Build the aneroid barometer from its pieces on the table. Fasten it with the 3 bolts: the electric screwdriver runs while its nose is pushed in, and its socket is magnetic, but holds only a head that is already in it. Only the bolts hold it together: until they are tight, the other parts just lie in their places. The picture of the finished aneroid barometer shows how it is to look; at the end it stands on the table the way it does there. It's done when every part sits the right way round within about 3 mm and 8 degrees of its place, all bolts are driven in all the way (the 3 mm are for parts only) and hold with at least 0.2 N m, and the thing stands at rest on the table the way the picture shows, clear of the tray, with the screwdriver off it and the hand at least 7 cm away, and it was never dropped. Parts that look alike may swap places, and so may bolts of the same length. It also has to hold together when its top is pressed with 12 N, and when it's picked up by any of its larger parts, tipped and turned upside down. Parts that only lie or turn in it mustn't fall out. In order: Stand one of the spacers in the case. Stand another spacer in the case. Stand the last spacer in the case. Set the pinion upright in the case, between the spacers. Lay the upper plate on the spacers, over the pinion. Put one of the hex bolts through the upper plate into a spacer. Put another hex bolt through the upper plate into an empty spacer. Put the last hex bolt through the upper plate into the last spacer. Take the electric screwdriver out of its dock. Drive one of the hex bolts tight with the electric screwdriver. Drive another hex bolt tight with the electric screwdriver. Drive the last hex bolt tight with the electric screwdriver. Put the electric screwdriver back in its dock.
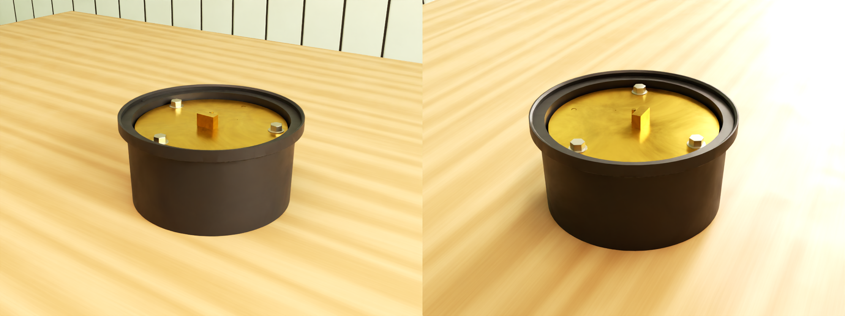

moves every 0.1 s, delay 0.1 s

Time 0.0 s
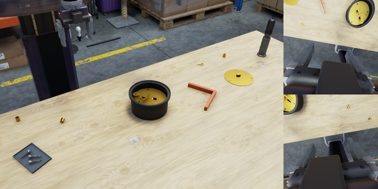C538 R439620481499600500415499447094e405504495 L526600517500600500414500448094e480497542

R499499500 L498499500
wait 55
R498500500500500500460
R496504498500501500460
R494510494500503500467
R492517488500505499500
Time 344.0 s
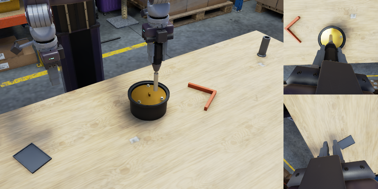C538 R426635437500600502547502412016e416515466 L514626458500600499405500469034e499518505

L509497503
hold
hold
hold
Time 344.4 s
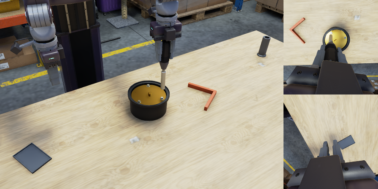C538 R426635437500600502547502412016e416515466 L519625459501600499405500469034e502518506

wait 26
L500499501
L500504501
L500509500
L501515500
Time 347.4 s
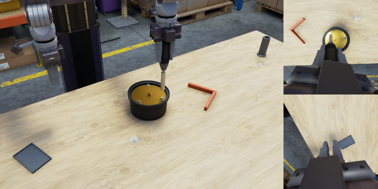C538 R426635437500600502547502412016e416515466 L519627459501600499405500469034e502518505

L501518500
L500515501500500500500
L499510502
hold
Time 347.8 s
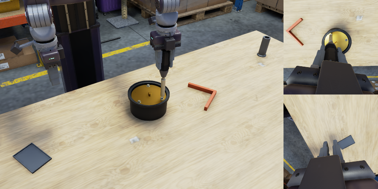C538 R426635437500600502547502412016e416515466 L519634459501600499405500469034e503524503

hold
hold
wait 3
L500499501
L499501501
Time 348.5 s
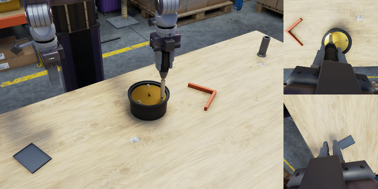C538 R426635437500600502547502412016e416515466 L519635459501600499405501469034e503525503

L499502501
L500501501
L500500501
L500500501
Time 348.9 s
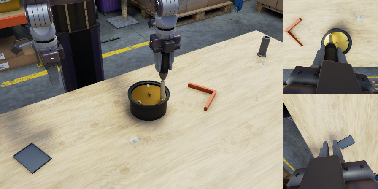C538 R426635437500600502547502412016e416515466 L519636459501600499405500469034e503526503

L500500501
L500500501
L500500501
L500501501
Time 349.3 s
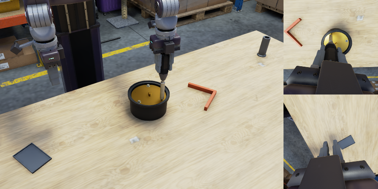C538 R426635437500600502547502412016e416515466 L519637459501600499405500469034e503527502

L499501501
hold
L499502502
L500502501
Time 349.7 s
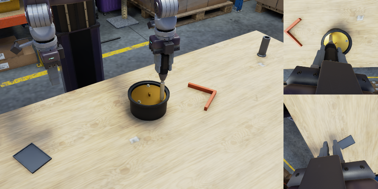C538 R426635438500600501547502412016e416515465 L518637459501600499405501469034e503527502

L500503501
hold
L500503501
L500503501
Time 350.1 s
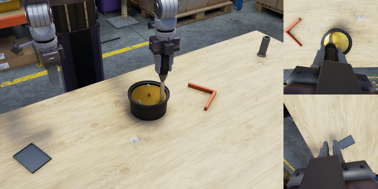C538 R426635438500600501547502412016e416515465 L518637459501600500405501469034e503528502

hold
L500503502
L500504503
hold
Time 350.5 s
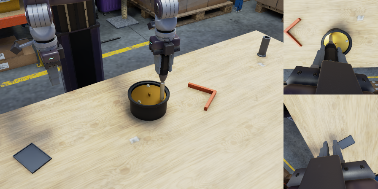C538 R426635438500600501547502412016e416515465 L519638459501600500405501469034e503528502

L500503502
hold
L501504501
hold
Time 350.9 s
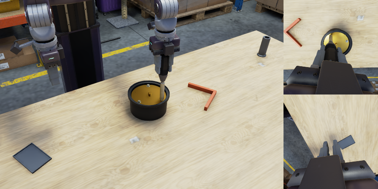C538 R426635438500600501547502412016e416515465 L519638459501600499405501469034e503528502

L500504501
hold
L499504501
hold
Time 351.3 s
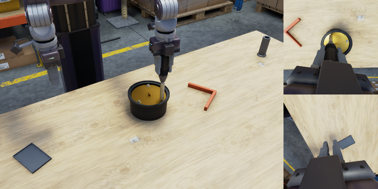C538 R426635438500600501547501412016e416515465 L519639459501600500405501469034e503529502

L500504501
hold
L501504501
L500504502
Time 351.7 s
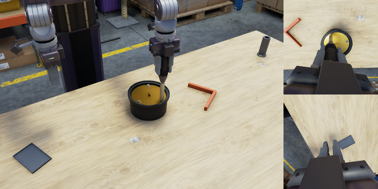C538 R426635438500600501547502412016e416515465 L519639458501600500405501469034e503529502

L500504502
L500504502
L500504502
L500504502
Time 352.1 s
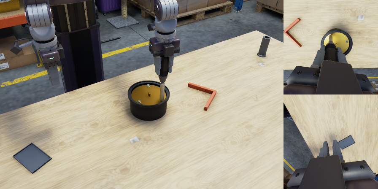C538 R426635438500600501547501412016e416515465 L519639459501600499405501469034e503529502

L500505502
hold
L500505501
L500498501
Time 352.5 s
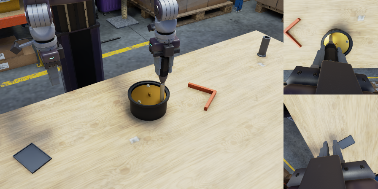C538 R426635438500600501547501412016e416515465 L519639459501600499405501469034e503529502

hold
hold
hold
hold
hold
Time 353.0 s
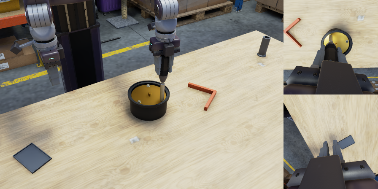C538 R426635437500600501547502412016e416515465 L519639459501600500405501469034e503529502

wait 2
L500500502
L500498502
L501496501
L501491501
L500482501
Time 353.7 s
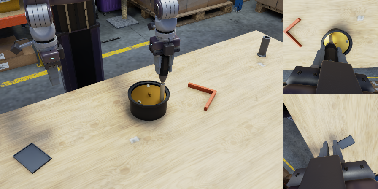C538 R426635437500600502547502412016e416515465 L519638459501600499405500469034e503528502

L500475502
L499474503
L499477502
L499482500
